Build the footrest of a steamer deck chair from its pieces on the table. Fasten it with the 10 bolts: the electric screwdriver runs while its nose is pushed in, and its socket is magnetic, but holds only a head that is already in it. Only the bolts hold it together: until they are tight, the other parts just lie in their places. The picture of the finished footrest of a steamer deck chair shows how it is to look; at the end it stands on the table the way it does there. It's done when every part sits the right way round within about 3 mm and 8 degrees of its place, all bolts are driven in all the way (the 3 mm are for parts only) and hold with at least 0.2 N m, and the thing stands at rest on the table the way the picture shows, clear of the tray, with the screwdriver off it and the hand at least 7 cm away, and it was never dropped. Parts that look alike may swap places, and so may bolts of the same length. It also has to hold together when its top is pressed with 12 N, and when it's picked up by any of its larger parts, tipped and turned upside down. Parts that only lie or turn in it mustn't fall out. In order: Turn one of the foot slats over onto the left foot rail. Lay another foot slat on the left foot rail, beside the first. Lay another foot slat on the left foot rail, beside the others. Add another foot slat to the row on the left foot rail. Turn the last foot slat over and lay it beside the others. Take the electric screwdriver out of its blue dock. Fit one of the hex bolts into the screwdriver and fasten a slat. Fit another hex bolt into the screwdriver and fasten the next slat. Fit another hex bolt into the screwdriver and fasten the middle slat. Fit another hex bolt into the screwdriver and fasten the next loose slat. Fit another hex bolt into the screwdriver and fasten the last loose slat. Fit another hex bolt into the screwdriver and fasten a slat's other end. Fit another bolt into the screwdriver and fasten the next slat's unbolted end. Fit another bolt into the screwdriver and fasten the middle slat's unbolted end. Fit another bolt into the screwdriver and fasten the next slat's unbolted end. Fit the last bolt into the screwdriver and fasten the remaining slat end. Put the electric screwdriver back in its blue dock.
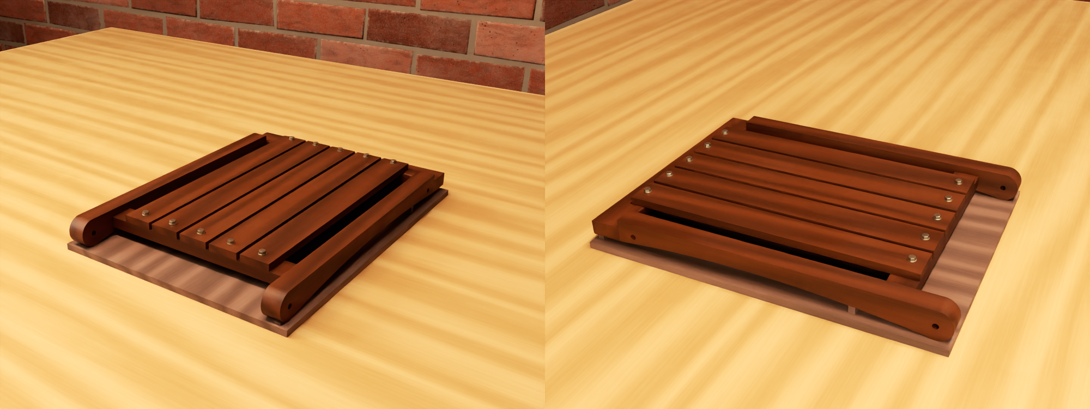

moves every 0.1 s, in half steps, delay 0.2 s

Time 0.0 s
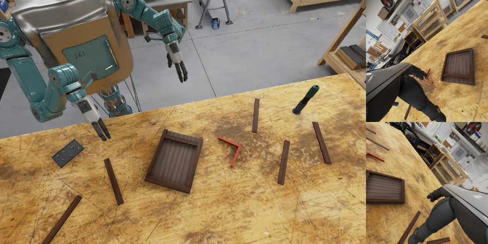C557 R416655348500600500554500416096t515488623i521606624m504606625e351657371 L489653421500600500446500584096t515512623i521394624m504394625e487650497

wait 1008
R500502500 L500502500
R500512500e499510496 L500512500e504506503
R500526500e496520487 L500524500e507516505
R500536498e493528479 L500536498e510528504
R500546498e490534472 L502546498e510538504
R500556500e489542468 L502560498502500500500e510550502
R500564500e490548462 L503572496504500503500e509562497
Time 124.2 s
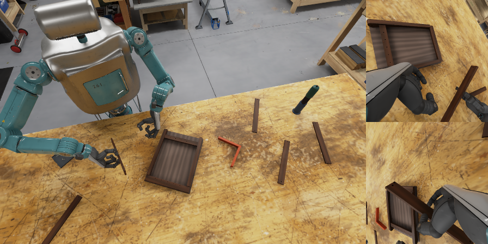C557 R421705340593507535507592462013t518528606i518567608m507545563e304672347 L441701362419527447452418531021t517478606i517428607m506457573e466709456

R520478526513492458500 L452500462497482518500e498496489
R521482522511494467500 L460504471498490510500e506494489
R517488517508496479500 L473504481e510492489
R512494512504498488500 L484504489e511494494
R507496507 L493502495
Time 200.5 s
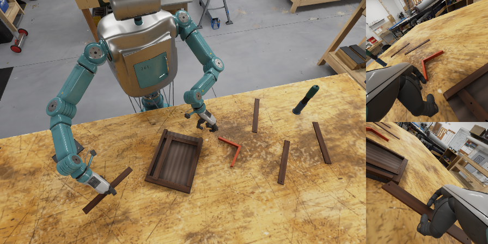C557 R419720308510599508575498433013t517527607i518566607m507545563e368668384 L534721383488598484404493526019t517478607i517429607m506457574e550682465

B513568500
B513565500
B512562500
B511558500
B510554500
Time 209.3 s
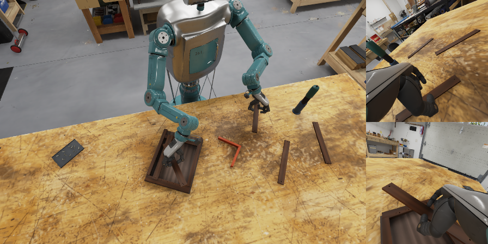C557 R484716331507591459405494471013t517527607i518566607m507545563e463691414 L602721410488598484404493526019t517478607i517429607m506457574e614682490

R481514529517544507500e556488493
R479516529517544509500e580498507
R476524533518542511500e589498513
R483530530516534511500e569492509
R489530520511524508500t501507497i501493497
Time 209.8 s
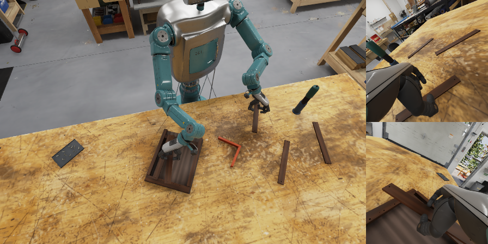C557 R477720340488596476401491512013t517527607i518566607m507545563e480689414 L601721410488598484404493526019t517478607i517429607m506457574e614682490

R494524511505512505500
R497516506
R500508502
R500504500
hold
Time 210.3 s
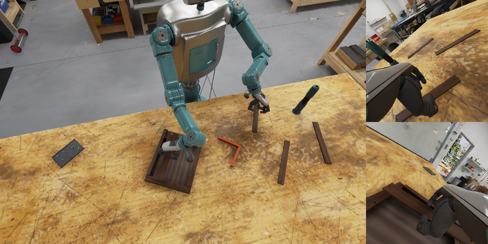C557 R475726344480597485405484526013t518527607i518566607m507545563e485688414 L601721410488598484404492526019t517478607i517429607m506457574e614682490

hold
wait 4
R500500500500502500500
hold
hold
hold
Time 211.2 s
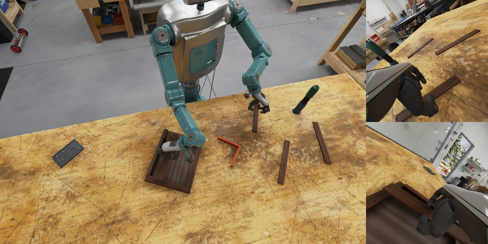C557 R475726344480597485405484526013t518527607i518566607m507545563e485688413 L602721410488598484404492526019t517478607i517429607m506457574e614682490

hold
hold
hold
hold
hold
hold
hold
Rt500507497
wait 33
R502506500498498500500
R504518501492496497500
R504524501492496497500
R502522502
R500514500498500500500
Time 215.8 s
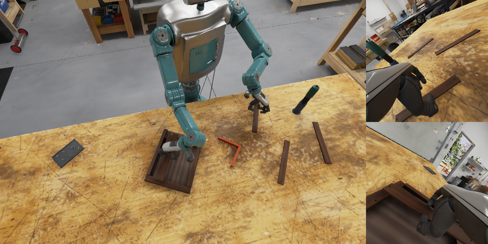C557 R476729344482597482404487525013t518527607i518566607m507545563e484690416 L602721410488598484404492526019t517478607i517429607m506457574e614682490

hold
hold
hold
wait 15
Rt499507497
hold
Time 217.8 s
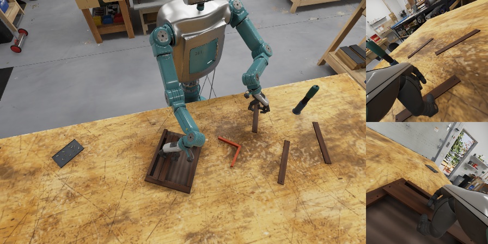C557 R476731344482596480404487525013t518527607i518566607m507545563e484691416 L602721410488598484404492526019t517478607i517429607m506457574e614682490

hold
hold
hold
Rt501507497
hold
hold
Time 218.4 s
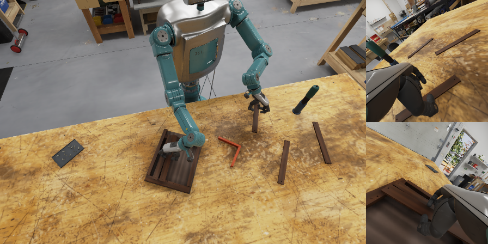C557 R476731344482596480404487525013t516527607i518566607m507545563e484691416 L602721410488598484404492526019t517478607i517429607m506457574e614682490

hold
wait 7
Ri501494498
hold
hold
Ri501493497
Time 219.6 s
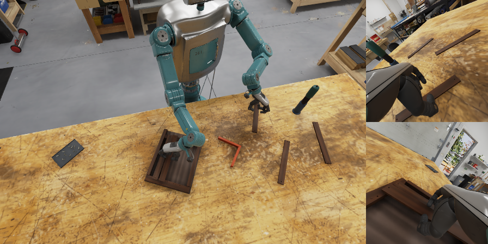C557 R476731344482596480404487525013t517527607i518566608m507545563e484691416 L602721410488598484404492526019t517478607i517429607m506457574e614682490

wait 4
R500502500
R500504500
R500506500
R500506500
R500504500
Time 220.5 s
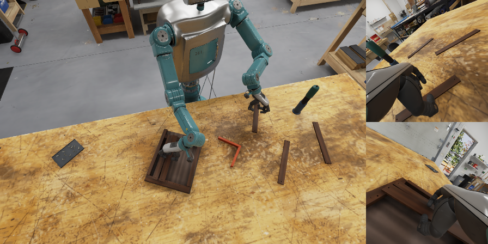C557 R476732344482596480404487525013t517527607i518566608m507545563e484691416 L602721410488598484404492526019t517478607i517429607m506457574e614682490

hold
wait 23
Rt501507498
hold
hold
hold
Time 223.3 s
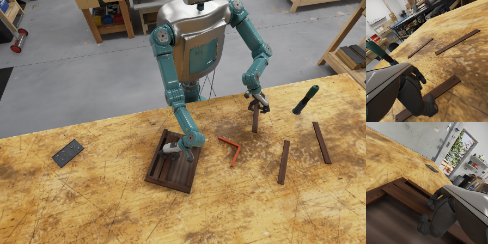C557 R476732344482596480404487525012t517528607i518565607m507545563e485691416 L602721410488598484404492526019t517478607i517429607m506457574e614682490

hold
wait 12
R500500500
R500498500
R500496500502502500500
R500496498502506502500
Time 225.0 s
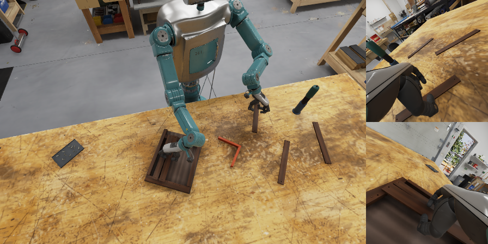C557 R476732344482596480404487525012t517528607i518565607m507545563e485691416 L602721410488598484404492526019t517478607i517429607m506457574e614682490

hold
hold
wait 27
Rt500507497
hold
hold
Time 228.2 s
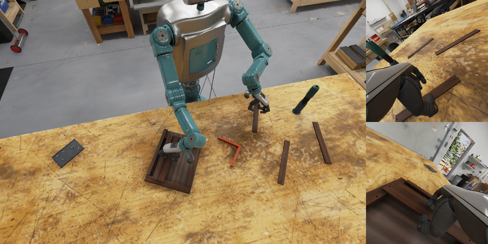C557 R476731344481596482405486527012t517528607i518565607m507545563e485689415 L602721410488598484404492526019t517478607i517429607m506457574e614682490

hold
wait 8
Ri501494498
hold
R500498500502500500500
R500498502502498498500
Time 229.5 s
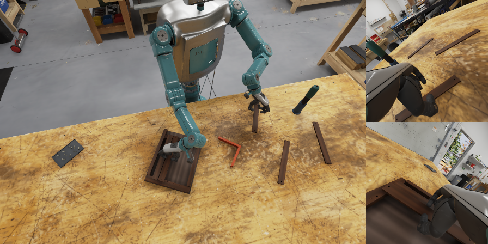C557 R476731344481596482405486527012t517528607i518565608m507545563e485689415 L602721410488598484404492526019t517478607i517429607m506457574e614682490

R500500502502498498500t501507497
R500504500
R500504498
hold
hold
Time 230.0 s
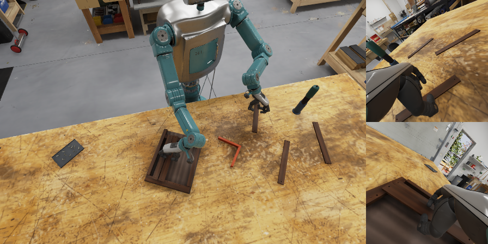C557 R476732344481597483404486526012t517528607i518565608m507545563e485689415 L602721410488598484404492526019t517478607i517429607m506457574e614682490

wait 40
R500500502
R498500502
hold
hold
R500500500502500500500
hold
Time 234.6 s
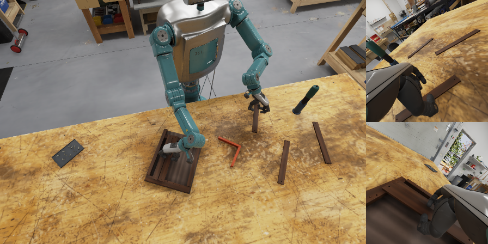C557 R475732344481597483404486526012t517528607i518565608m507545563e485689415 L602721410488598484404492526019t517478607i517429607m506457574e614682490

hold
hold
Rt500506498
hold
hold
hold
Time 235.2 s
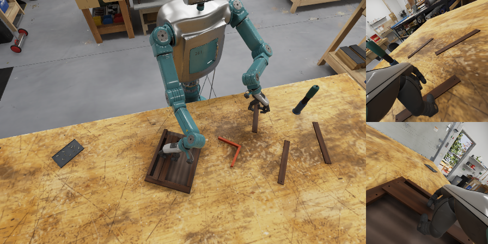C557 R475732344481597484405486526012t517528607i518565608m507545563e485689415 L602721410488598484404492526019t517478607i517429607m506457574e614682490

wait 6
Ri501493497
hold
hold
hold
hold
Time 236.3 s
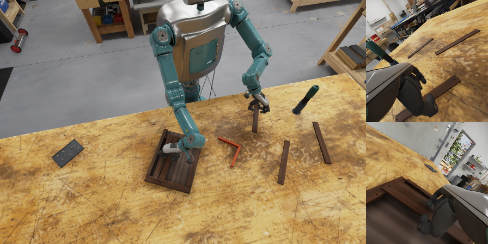C557 R475732344481597484405486526012t517528607i518565608m507545563e485689415 L602721410488598484404492526019t517478607i517429607m506457574e614682490

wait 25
R502500500
R502502498500502500500
Rt500507497
R500500500
hold
hold
hold
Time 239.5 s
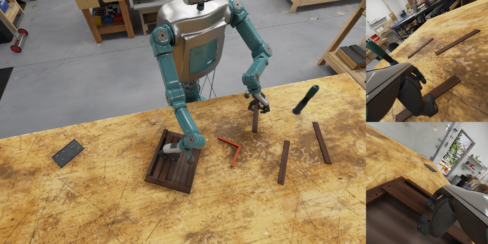C557 R476732344481597484405486527012t517528607i518565608m507545563e486688414 L602721410488598484404492526019t517478607i517429607m506457574e614682490

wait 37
Rt500503499i500497499
Rt499500500i500499500
Rt500499500i500501500
Rt500498500i500502500
Rt500497500i500503500
Rt499495500i499506500m500499504
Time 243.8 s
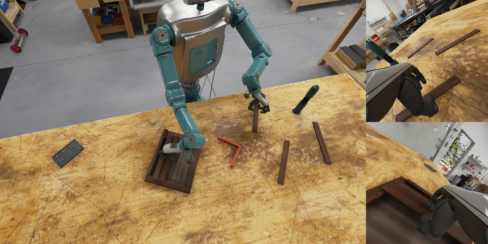C557 R476732344481597484405486527014t517527607i518566608m507545563e486688414 L602721410488598484404492526019t517478607i517429607m506457574e614682490

Rm500498507
Ri499503500m500498507
Rt500499499m500500506
Rm500501505
hold
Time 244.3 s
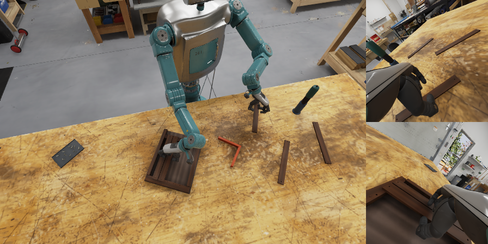C557 R476732344481597484405486527020t516522607i517572608m507543571e486688414 L602721410488598484404492526019t517478607i517429607m506457574e614682490

hold
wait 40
R500498500
R500492500
R500482500
R500468500
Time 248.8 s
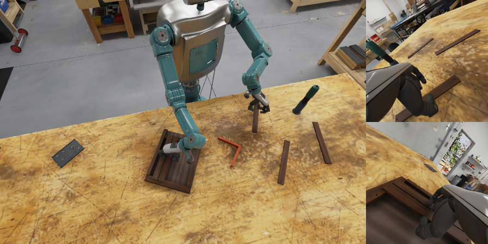C557 R476731344481597484405486527021t516522606i517572608m507544574e486688414 L602721410488598484404492526019t517478607i517429607m506457574e614682490

R500458500
R500456500e510496500
R500462500e522496504
R502478500
hold
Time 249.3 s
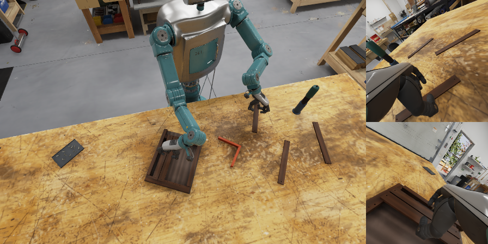C557 R476722344481597484405486527021t516522606i517572608m507544574e487688414 L601721410488598484404492526019t517478607i517429607m506457574e614682490

hold
hold
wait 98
L504504503
L507512505500502498500t500502500i500498500
L512524512501502496500
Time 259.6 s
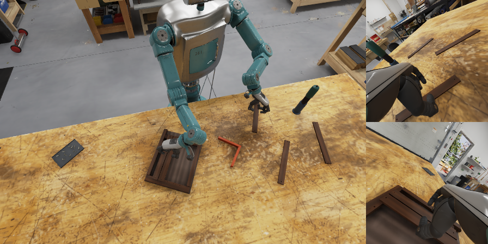C557 R476721344481597484405486527021t516522606i517572608m507544574e488687414 L602721410488598484404492526019t517478607i517429607m506457574e615682491

L515536517501502492500
L517546519503500492500
L519552517501500492500
L514548512501500492500
L507538509501498494500
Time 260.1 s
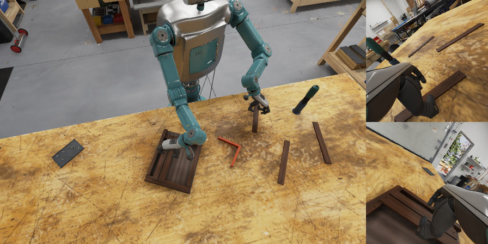C557 R476721344481597484405486527021t516522606i517572608m507544574e488687414 L606730414493599485404497527022t517479607i517427607m506457574e615685495

L503524505
L500514502
hold
L500502498
hold
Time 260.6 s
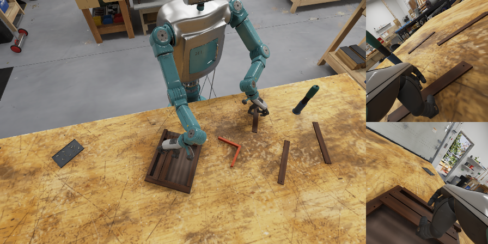C557 R476721344481597484405486527021t516522606i517572608m507544574e488687414 L607737415496599486404500527022t517479607i517427607m506457574e614688496

hold
hold
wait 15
L500504502
L498506502
L498510500
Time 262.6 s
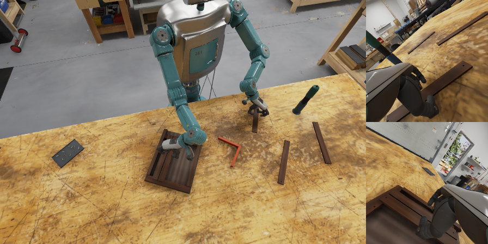C557 R476721344481597484405486527021t516522606i517572608m507544574e488687414 L607738415496599486404500527022t517479607i517427607m506457574e614688496

L500510500
L500508500
L500506500
hold
L500504500
